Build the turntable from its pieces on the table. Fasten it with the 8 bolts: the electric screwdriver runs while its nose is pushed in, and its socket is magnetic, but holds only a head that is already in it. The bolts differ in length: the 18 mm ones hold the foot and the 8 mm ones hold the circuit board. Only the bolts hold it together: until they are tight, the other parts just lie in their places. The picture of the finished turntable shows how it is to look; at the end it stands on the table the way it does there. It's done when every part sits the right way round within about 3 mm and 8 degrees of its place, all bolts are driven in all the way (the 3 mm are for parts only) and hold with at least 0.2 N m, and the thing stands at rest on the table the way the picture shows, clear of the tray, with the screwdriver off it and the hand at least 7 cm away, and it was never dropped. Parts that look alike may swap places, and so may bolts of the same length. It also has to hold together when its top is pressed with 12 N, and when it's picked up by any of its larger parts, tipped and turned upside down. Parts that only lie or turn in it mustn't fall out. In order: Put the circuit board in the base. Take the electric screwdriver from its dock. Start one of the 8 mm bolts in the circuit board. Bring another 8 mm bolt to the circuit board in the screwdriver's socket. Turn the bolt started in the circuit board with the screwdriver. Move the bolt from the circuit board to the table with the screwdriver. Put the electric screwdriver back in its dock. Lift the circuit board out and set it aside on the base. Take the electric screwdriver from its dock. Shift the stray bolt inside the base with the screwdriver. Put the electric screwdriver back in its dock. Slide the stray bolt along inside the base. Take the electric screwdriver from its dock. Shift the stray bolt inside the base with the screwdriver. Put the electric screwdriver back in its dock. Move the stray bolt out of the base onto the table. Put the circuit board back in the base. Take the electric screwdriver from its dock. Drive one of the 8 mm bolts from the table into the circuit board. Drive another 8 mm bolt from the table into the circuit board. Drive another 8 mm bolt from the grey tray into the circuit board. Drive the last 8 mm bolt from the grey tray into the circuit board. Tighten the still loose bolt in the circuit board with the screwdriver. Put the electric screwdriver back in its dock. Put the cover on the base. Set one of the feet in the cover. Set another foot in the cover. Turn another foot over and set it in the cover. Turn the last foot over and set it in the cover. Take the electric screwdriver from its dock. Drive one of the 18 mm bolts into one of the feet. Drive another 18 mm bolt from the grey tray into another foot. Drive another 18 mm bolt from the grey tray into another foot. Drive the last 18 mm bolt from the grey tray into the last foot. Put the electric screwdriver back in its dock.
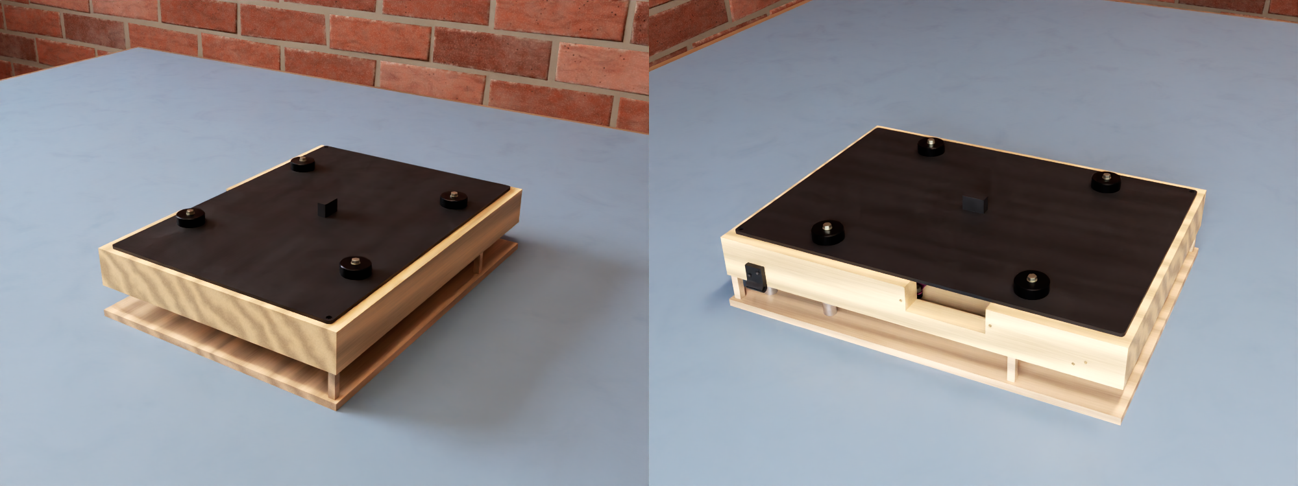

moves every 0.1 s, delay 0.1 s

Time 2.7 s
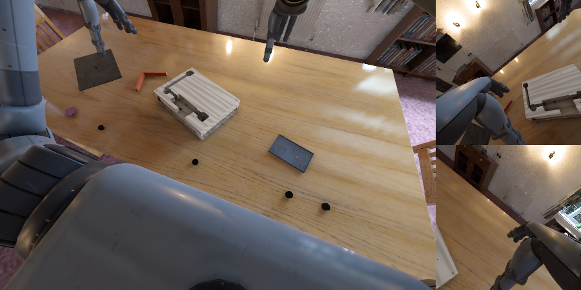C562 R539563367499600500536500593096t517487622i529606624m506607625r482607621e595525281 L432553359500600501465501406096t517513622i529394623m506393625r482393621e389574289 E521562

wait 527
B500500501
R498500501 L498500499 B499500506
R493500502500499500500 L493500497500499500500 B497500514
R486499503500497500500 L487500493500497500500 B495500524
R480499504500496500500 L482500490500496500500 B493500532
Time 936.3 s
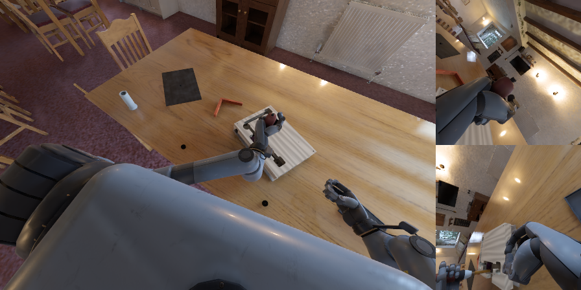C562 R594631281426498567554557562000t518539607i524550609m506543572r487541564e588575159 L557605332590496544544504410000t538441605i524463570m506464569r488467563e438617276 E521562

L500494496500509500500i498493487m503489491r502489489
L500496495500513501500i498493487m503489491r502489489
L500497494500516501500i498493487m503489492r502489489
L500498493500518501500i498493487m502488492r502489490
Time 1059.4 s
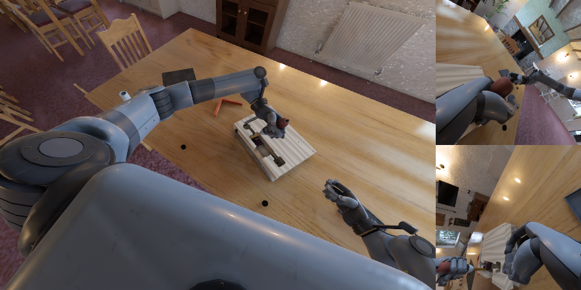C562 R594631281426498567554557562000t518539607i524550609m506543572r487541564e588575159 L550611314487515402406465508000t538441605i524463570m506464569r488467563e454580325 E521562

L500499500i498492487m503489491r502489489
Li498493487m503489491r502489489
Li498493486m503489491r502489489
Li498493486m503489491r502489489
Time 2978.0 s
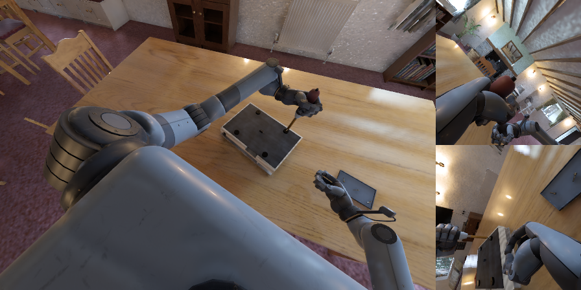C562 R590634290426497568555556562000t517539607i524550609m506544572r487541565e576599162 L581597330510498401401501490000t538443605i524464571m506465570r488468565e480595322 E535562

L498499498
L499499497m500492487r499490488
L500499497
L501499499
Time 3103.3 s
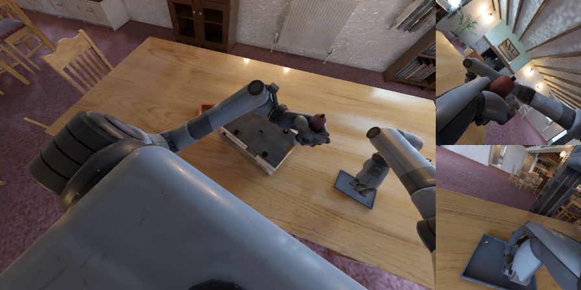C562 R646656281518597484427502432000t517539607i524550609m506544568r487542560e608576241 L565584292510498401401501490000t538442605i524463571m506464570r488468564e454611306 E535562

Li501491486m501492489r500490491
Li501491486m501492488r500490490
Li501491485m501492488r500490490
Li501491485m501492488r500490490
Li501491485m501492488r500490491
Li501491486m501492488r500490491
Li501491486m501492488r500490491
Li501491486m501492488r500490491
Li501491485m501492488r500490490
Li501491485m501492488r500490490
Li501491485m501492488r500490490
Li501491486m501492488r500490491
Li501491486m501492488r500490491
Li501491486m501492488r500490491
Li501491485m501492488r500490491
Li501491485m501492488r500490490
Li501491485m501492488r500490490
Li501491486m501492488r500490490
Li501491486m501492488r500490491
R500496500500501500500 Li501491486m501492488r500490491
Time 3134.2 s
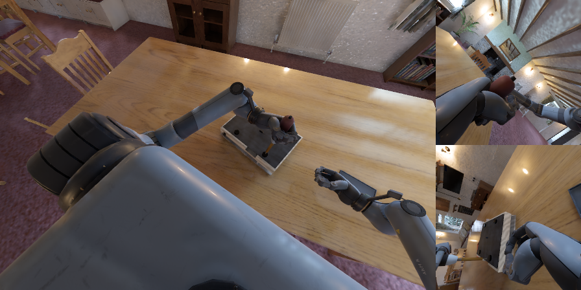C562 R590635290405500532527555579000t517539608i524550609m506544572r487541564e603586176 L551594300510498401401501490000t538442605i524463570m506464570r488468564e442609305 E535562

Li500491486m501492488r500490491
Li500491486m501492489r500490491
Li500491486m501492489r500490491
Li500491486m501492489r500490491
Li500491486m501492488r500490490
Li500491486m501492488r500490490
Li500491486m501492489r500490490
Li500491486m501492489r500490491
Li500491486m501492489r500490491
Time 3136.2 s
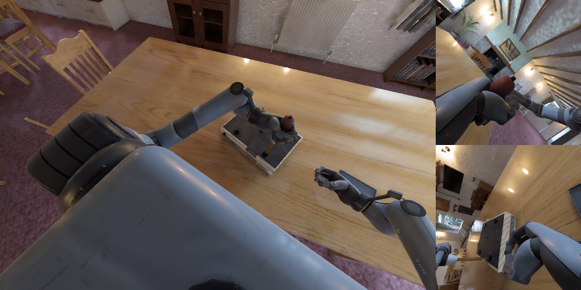C562 R590635290405500532527555579000t517539608i524550609m506544572r487541564e603586176 L551594300510498401401501490000t538442605i524463570m506464570r488468564e442609305 E535562

Li500491486m501492489r500490491
Li500491486m501492489r500490491
Li500491486m501492489r500490491
Li500491486m501492489r500490491
Li500491486m501492489r500490491
Li500491486m501492489r500490491
Li500491486m501492489r500490491
Li500491486m501492489r500490491
Li500491486m501492489r500490490
Li500491486m501492488r500490490
Li500491486m501492488r500490490
Li500491486m501492489r500490491
Li500491486m501492489r500490491
Li500491486m501492489r500490491
Li500491486m501492489r500490491
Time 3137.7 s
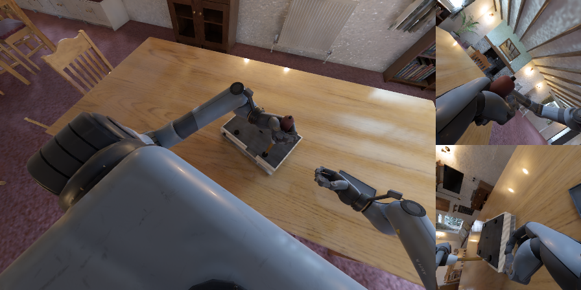C562 R590635290405500532527555579000t517539608i524550609m506544572r487541564e603586176 L551594300510498401401501490000t538442605i524463570m506464570r488468564e442609305 E535562

Li500491486m501492489r500490491
Li500491486m501492489r500490491
Li500491486m501492489r500490491
Li500491486m501492489r500490491
Li500491486m501492489r500490491
Li500491486m501492489r500490491
Li500491486m501492488r500490490
Li500491486m501492488r500490490
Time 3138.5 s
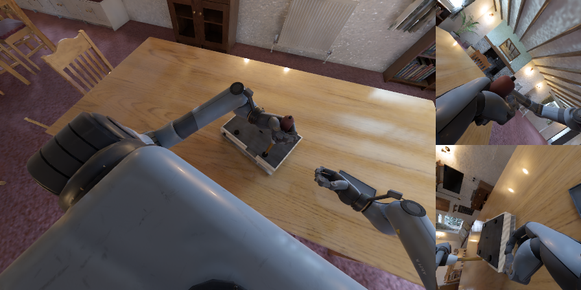C562 R590635290405500532527555579000t517539608i524550609m506544572r487541564e603586176 L551594300510498401401501490000t538442605i524463570m506464570r488468564e442609305 E535562

Li500491486m501492489r500490490
Li500491486m501492489r500490491
Li500491486m501492489r500490491
Li500491486m501492489r500490491
Li500491486m501492489r500490491
Li500491486m501492489r500490491
Li500491486m501492489r500490491
Li500491486m501492489r500490491
Li500491486m501492489r500490491
Li500491486m501492489r500490491
Li500491486m501492489r500490490
Li500491486m501492488r500490490
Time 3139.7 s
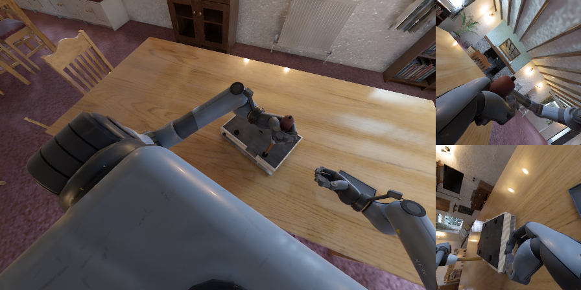C562 R590635290405500532527555579000t517539608i524550609m506544572r487541564e603586176 L551594300510498401401501490000t538442605i524463570m506464570r488468564e442609305 E535562

Li500491486m501492488r500490490
L500501500i500491486m501492489r500490491
L501503500i500491486m501492489r500490491
L501504500i500491486m501492489r500490491
L501503500i500491486m501492489r500490491
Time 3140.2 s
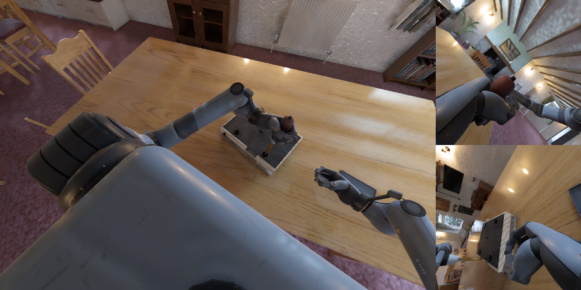C562 R590635290405500532527555579000t517539608i524550609m506544572r487541564e603586176 L551595300510498401401501490000t538442605i524463570m506464570r488468564e442609305 E535562

Li500491486m501492489r500490491
Li500491486m501492489r500490491
Li500491486m501492489r500490491
Li500491486m501492489r500490491
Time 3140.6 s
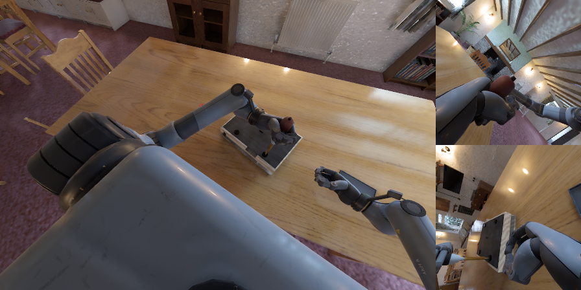C562 R590635290405500532527555579000t517539608i524550609m506544572r487541564e603586176 L552596300510498401401501490000t538442605i524463570m506464570r488468564e443610305 E535562

Li500491486m501492489r500490491
Li500491486m501492489r500490490
Li500491486m501492488r500490490
Li500491486m501492488r500490490
Li500491486m501492489r500490491
Li500491486m501492489r500490491
Li500491486m501492489r500490491
Li500491486m501492489r500490491
Li500491486m501492489r500490491
Li500491486m501492489r500490491
Li500491486m501492489r500490491
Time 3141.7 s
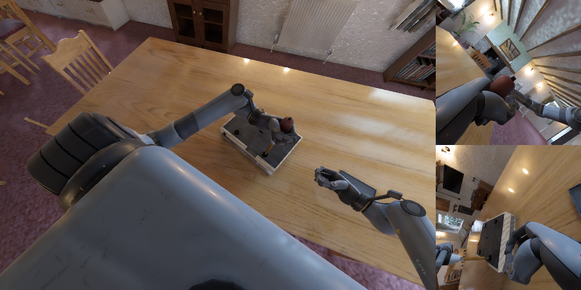C562 R590635290405500532527555579000t517539608i524550609m506544572r487541564e603586176 L552596300510498401401501490000t538442605i524463570m506464570r488468564e443610305 E535562

Li500491486m501492489r500490491
Li500491486m501492489r500490491
Li500491486m501492489r500490491
Li500491486m501492489r500490490
Li500491486m501492488r500490490
Li500491486m501492488r500490490
Li500491486m501492489r500490491
Li500491486m501492489r500490491
Li500491486m501492489r500490491
Li500491486m501492489r500490491
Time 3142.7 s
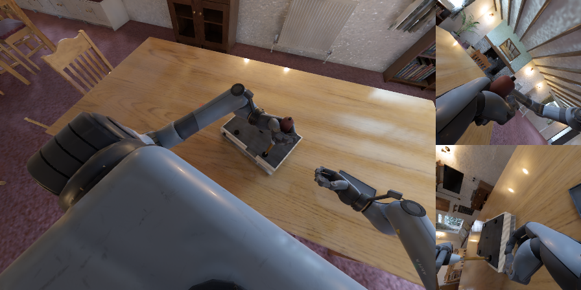C562 R590635290405500532527555579000t517539608i524550609m506544572r487541564e603586176 L552596300510498401401501490000t538442605i524463570m506464570r488468564e443610305 E535562

Li500491486m501492489r500490491
Li500491486m501492489r500490491
Li500491486m501492489r500490491
Li500491486m501492489r500490491
Li500491486m501492489r500490491
Li500491486m501492489r500490491
Li500491486m501492489r500490490
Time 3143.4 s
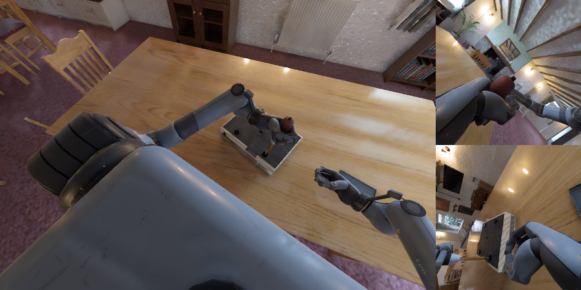C562 R590635290405500532527555579000t517539608i524550609m506544572r487541564e603586176 L552596300510498401401501490000t538442605i524463570m506464570r488468564e443610305 E535562

Li500491486m501492488r500490490
Li500491486m501492488r500490490
Li500491486m501492489r500490491
Li500491486m501492489r500490491
Li500491486m501492489r500490491
Li500491486m501492489r500490491
Li500491486m501492489r500490491
Li500491486m501492489r500490491
Li500491486m501492489r500490491
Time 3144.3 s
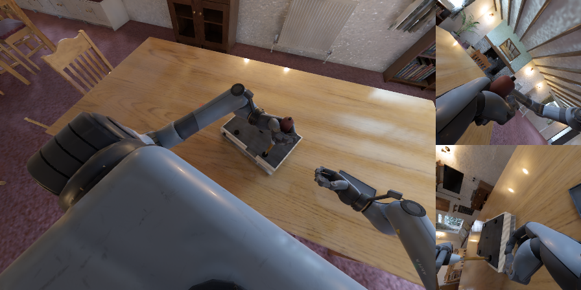C562 R590635290405500532527555579000t517539608i524550609m506544572r487541564e603586176 L552596300510498401401501490000t538442605i524463570m506464570r488468564e443610305 E535562

Li500491486m501492489r500490491
Li500491486m501492489r500490491
Li500491486m501492489r500490491
Li500491486m501492489r500490490
L499500500i500491486m501492488r500490490
Li500491486m501492488r500490490
Li500491486m501492489r500490491
L500500500i500491486m501492489r500490491
Li500491486m501492489r500490491
Li500491486m501492489r500490491
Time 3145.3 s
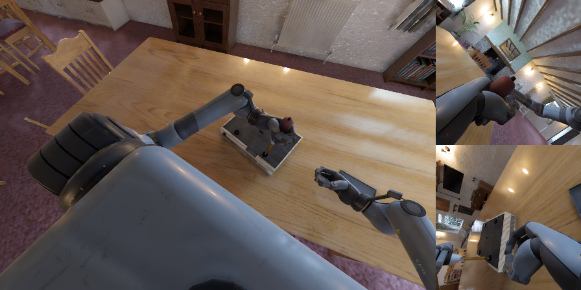C562 R590635290405500532527555579000t517539608i524550609m506544572r487541564e603586176 L551596300510498401401501490000t538442605i524463570m506464570r488468564e443610305 E535562

Li500491486m501492489r500490491
Li500491486m501492489r500490491
Li500491486m501492489r500490491
Li500491486m501492489r500490491
Li500491486m501492489r500490491
Li500491486m501492489r500490491
Li500491486m501492489r500490490
Li500491486m501492488r500490490
Li500491486m501492488r500490490
Li500491486m501492489r500490491
Li500491486m501492489r500490491
Li500491486m501492489r500490491
Li500491486m501492489r500490491
Li500491486m501492489r500490491
Li500491486m501492489r500490491
Li500491486m501492489r500490491
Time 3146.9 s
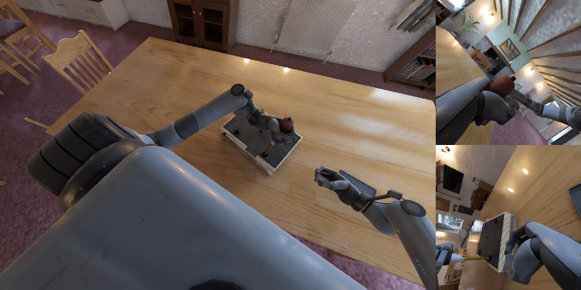C562 R590635290405500532527555579000t517539608i524550609m506544572r487541564e603586176 L551596300510498401401501490000t538442605i524463570m506464570r488468564e443610305 E535562

Li500491486m501492489r500490491
Li500491486m501492489r500490491
Li500491486m501492489r500490491
Li500491486m501492489r500490490
Li500491486m501492489r500490490
Li500491486m501492488r500490490
Li500491486m501492489r500490491
Li500491486m501492489r500490491
Li500491486m501492489r500490491
Li500491486m501492489r500490491
Li500491486m501492488r500490491
Li500491486m501492488r500490491
Li500491486m501492489r500490491
Li500491486m501492489r500490491
Li500491486m501492489r500490491
Li500491486m501492488r500490490
Li500491486m501492488r500490490
Li500491486m501492489r500490490
Li500491486m501492489r500490491
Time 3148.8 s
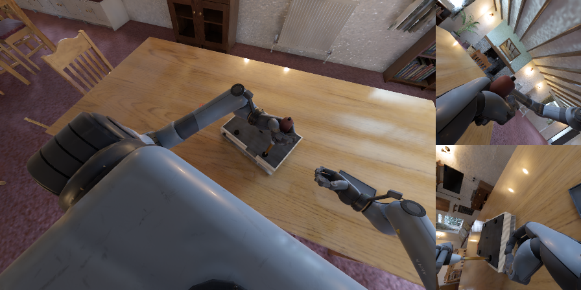C562 R590635290405500532527555579000t517539608i524550609m506544572r487541564e603586176 L551596300510498401401501490000t538442605i524463570m506464570r488468564e443610305 E535562

Li500491486m501492489r500490491
Li500491486m501492489r500490491
Li500491486m501492489r500490491
Li500491486m501492489r500490491
Li500491486m501492489r500490491
Li500491486m501492489r500490491
Li500491486m501492489r500490491
L500500500i500491486m501492489r500490491
L500501500i500491486m501492489r500490491
Li500491486m501492489r500490490
L499500500i500491486m501492488r500490490
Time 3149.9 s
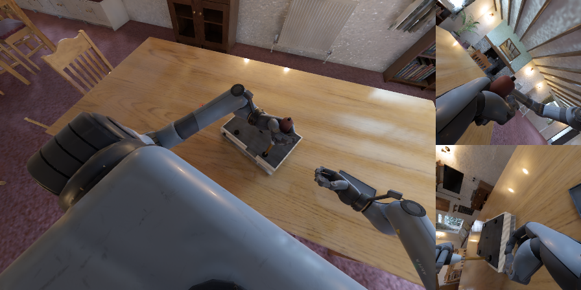C562 R590635290405500532527555579000t517539608i524550609m506544572r487541564e603586176 L552597300510498401401501490000t538442605i524463570m506464570r488468564e443610305 E535562

L499500500i500491486m501492488r500490491
L500501500i500491486m501492489r500490491
Li500491486m501492489r500490491
Li500491486m501492489r500490491
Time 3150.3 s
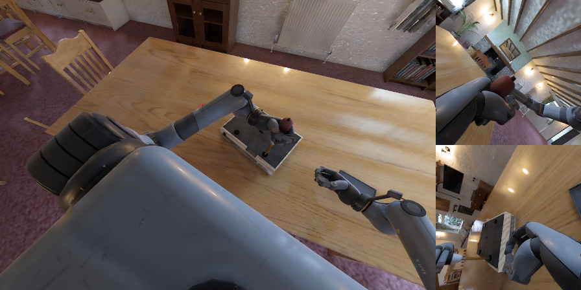C562 R590635290405500532527555579000t517539608i524550609m506544572r487541564e603586176 L551597300510498401401501490000t538442605i524463570m506464570r488468564e443610305 E535562

Li500491486m501492489r500490491
Li500491486m501492489r500490491
Li500491486m501492489r500490491
L500500500i500491486m501492489r500490490
Li500491486m501492489r500490490
Li500491486m501492489r500490491
Li500491486m501492489r500490491
L500500500i500491486m501492489r500490491
L500501500i500491486m501492488r500490491
L500501499i500491486m501492488r500490491
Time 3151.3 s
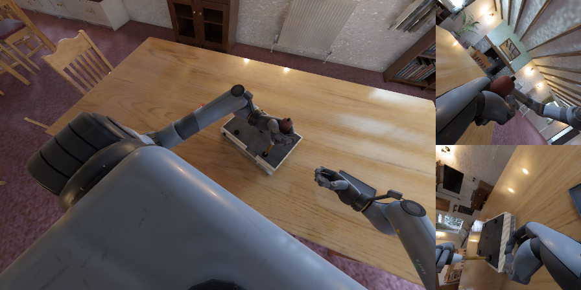C562 R590635290405500532527555579000t517539608i524550609m506544572r487541564e603586176 L552598300510498401401501490000t538442605i524463570m506464570r488468564e443610305 E535562

L500502499i500491486m501492489r500490491
L500501500i500491486m501492489r500490491
L500500501i500491486m501492489r500490490
L499499501i500491486m501492488r500490490
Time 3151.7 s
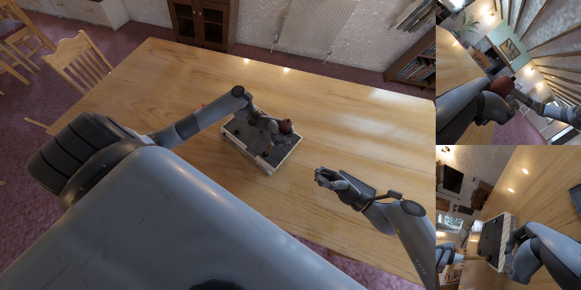C562 R590635290405500532527555579000t517539608i524550609m506544572r487541564e603586176 L552598300510498401401501490000t538442605i524463570m506464570r488468564e443610305 E535562

L498499500i500491486m501492488r500490490
L498499499i500491486m501492489r500490491
L500499498i500491486m501492489r500490491
L501499498i500491486m501492489r500490491
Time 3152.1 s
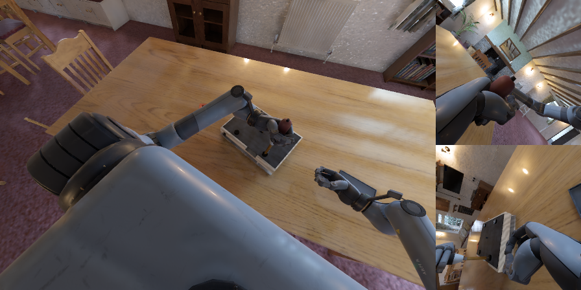C562 R590635290405500532527555579000t517539608i524550609m506544572r487541564e603586176 L551598300510498401401501490000t538442605i524463570m506464570r488468564e442610304 E535562

L502500499i500491486m501492489r500490491
Li500491486m501492489r500490491
L500500502i500491486m501492489r500490491
L498500502i500491486m501492489r500490491
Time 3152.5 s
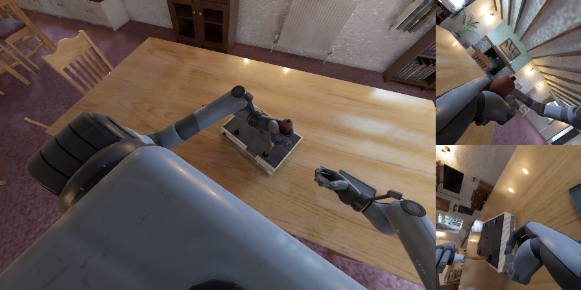C562 R590635290405500532527555579000t517539608i524550609m506544572r487541564e603586176 L552598300510498401401501490000t538442605i524463570m506464570r488468564e443610305 E535562

L497500500i500491486m501492489r500490491
Li500491486m501492489r500490490
L500500498i500491486m501492489r500490490
L501500498i500491486m501492488r500490490
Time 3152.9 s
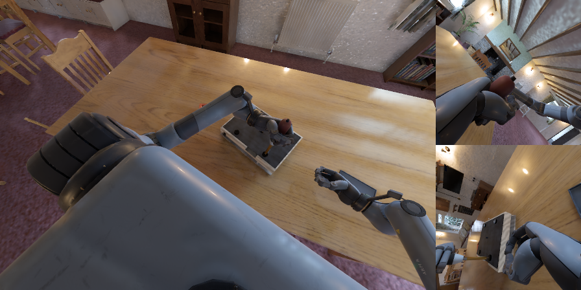C562 R590635290405500532527555579000t517539608i524550609m506544572r487541564e603586176 L551598300510498401401501490000t538442605i524463570m506464570r488468564e442610304 E535562

L502499500i500491486m501492489r500490491
Li500491486m501492489r500490491
L500500501i500491486m501492489r500490491
L499500500i500491486m501492489r500490491
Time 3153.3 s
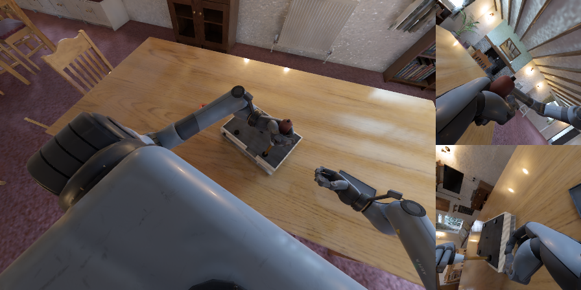C562 R590635290405500532527555579000t517539608i524550609m506544572r487541564e603586176 L552599300510498401401501490000t538442605i524463570m506464570r488468564e443610304 E535562

L498500500i500491486m501492489r500490491
L499500500i500491486m501492489r500490491
Li500491486m501492488r500490491
Li500491486m501492488r500490491
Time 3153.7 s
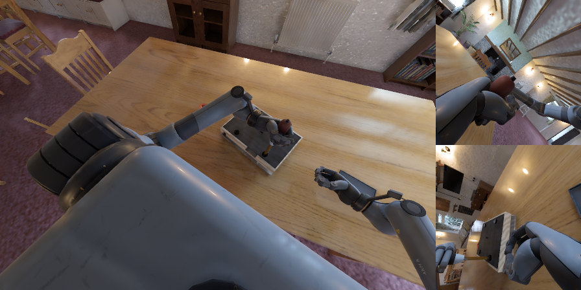C562 R590635290405500532527555579000t517539608i524550609m506544572r487541564e603586176 L551599300510498401401501490000t538442605i524463570m506464570r488468564e443610304 E535562

Li500491486m501492489r500490491
Li500491486m501492489r500490491
Li500491486m501492489r500490491
L500500499i500491486m501492489r500490491
L500502499i500491486m501492488r500490491
L500503498i500491486m501492488r500490491
L500504498i500491486m501492489r500490491
